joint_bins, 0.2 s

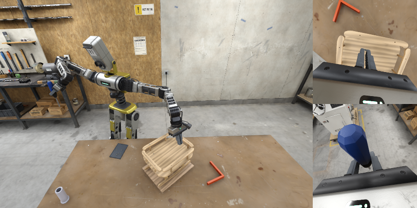R joints 140 46 -123 129 -102 108 -54, 403 -305 437, 43 -67 -60, -84 -54 0, 32. L joints 107 103 -101 67 75 -82 32, 243 753 264, 8 24 -97, 92 -38 -2, 6. Torso joints 472. Base. Camera 880 1003 944, -72 -47 -51, -52 85 -4

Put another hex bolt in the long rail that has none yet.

128 128 128 128 128 128 128 51 124 128 114 114 129 161 130 0 128 128 128 128
